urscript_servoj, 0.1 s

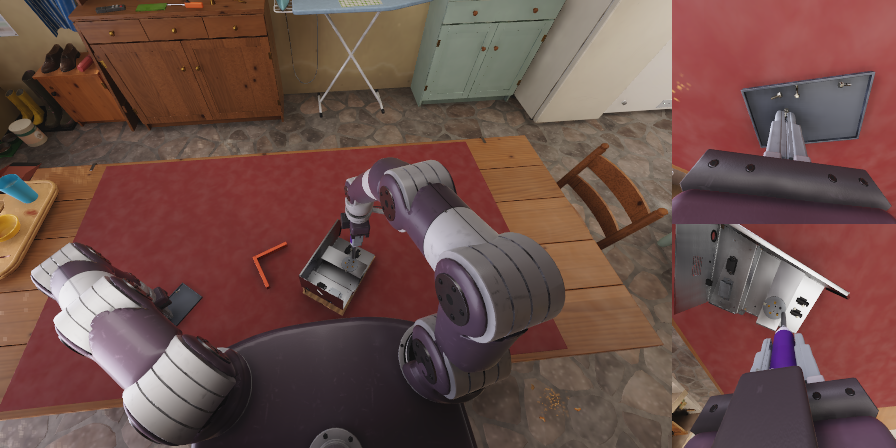R joints -10 14 79 52 -1 35 -79, 434 -124 973, 1 -1 -100, 100 0 1, 31. L joints 48 87 8 67 -3 22 166, 335 502 776, -6 -4 -100, 53 -85 0, 2. Torso joints 863. Base. Camera 11 -7 1725, 53 -7 -84, -13 -99 0
servoj([-0.1785, 0.2379, 1.3798, 0.9095, -0.0231, 0.6181, -1.3743]) # right
rq_move(172) # right
servoj([0.8432, 1.5192, 0.1362, 1.1697, -0.0486, 0.3828, 2.9008]) # left
rq_move(250) # left
set_torso([0.863])
set_base([0.000, 0.000, 0.0000])

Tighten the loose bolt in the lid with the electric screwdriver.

servoj([-0.1812, 0.2343, 1.3832, 0.9132, -0.0186, 0.6151, -1.3756]) # right
rq_move(199) # right
servoj([0.8432, 1.5235, 0.1349, 1.1655, -0.0492, 0.3863, 2.9011]) # left
rq_move(255) # left
set_base([0.000, 0.000, 0.0001])
